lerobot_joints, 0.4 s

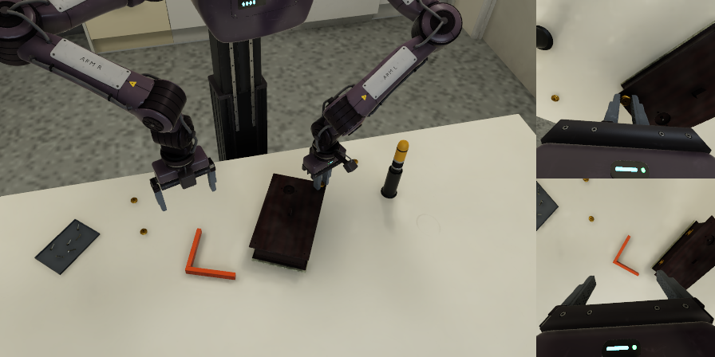R joints 93 71 -116 122 -69 -11 135, 352 -289 256, 0 1 -100, -8 100 1, 110. L joints 61 27 -109 97 -60 -29 -11, 327 80 94, 0 0 -100, 22 -98 0, 19. Torso joints 905. Base. Camera 1029 -370 1100, -59 24 -77, 39 92 -1
{"right_j1.pos": 92.8, "right_j2.pos": 70.6, "right_j3.pos": -116.1, "right_j4.pos": 122.4, "right_j5.pos": -69.2, "right_j6.pos": -11.5, "right_j7.pos": 135.1, "right_grip.pos": 100, "left_j1.pos": 60.7, "left_j2.pos": 26.8, "left_j3.pos": -109.2, "left_j4.pos": 96.7, "left_j5.pos": -59.5, "left_j6.pos": -29.4, "left_j7.pos": -11.3, "left_grip.pos": 17, "t1.pos": 905.1, "forward.pos": 0.0, "left.pos": 0.0, "turn_left.pos": 0.0}

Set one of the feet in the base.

{"right_j1.pos": 92.8, "right_j2.pos": 70.6, "right_j3.pos": -116.1, "right_j4.pos": 122.4, "right_j5.pos": -69.2, "right_j6.pos": -11.5, "right_j7.pos": 135.1, "right_grip.pos": 100, "left_j1.pos": 60.5, "left_j2.pos": 26.7, "left_j3.pos": -109.3, "left_j4.pos": 96.2, "left_j5.pos": -59.2, "left_j6.pos": -29.4, "left_j7.pos": -11.8, "left_grip.pos": 0, "t1.pos": 905.1, "forward.pos": -0.1, "left.pos": -0.1, "turn_left.pos": 0.0}
